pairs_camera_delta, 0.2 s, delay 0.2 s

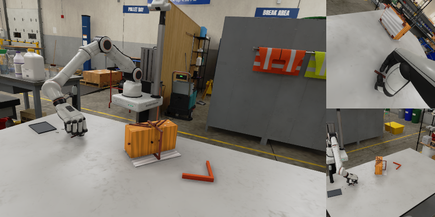R -494 156 1048, -10 95 29, 93 20 -32, 3, tips 25 49 154, 25 84 156, 9 62 105, -14 57 93, -30 56 84. Base. Camera 503, 10 -95 -30

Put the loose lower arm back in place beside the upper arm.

position x=+0 y=-1 z=+0 grip=-3 thumb thumb_x=+0 thumb_y=+5 thumb_z=+0 index index_x=+1 index_y=-5 index_z=+1 middle middle_x=+0 middle_y=+0 middle_z=+0 ring ring_x=+0 ring_y=+0 ring_z=+0 little little_x=+0 little_y=+0 little_z=+0 | base forward=+0 left=+0 turn_left=+0.0
